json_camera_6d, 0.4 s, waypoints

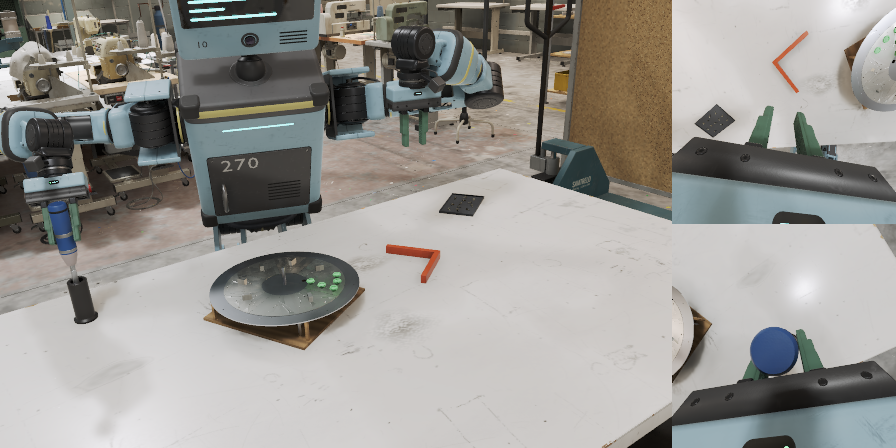R -537 26 1184, 20 98 -10, -95 16 -25, 34. L 174 -188 1337, 6 92 39, -96 15 -22, 30. Base. Camera 645, -6 -92 -39
{"right": {"position": [-0.537, 0.026, 1.184], "rotation": [0.229, -0.147, -0.962, -0.953, 0.165, -0.252], "gripper": 0.034}, "left": {"position": [0.174, -0.188, 1.337], "rotation": [0.259, 0.361, -0.896, -0.964, 0.152, -0.218], "gripper": 0.030}, "base": [0.000, 0.000, 0.000]}

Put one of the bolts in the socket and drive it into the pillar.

{"right": {"position": [-0.538, -0.033, 1.158], "rotation": [0.225, -0.151, -0.963, -0.954, 0.169, -0.249], "gripper": 0.000}, "left": {"position": [0.174, -0.188, 1.337], "rotation": [0.270, 0.359, -0.894, -0.962, 0.148, -0.230], "gripper": 0.030}, "base": [0.000, 0.000, 0.000]}
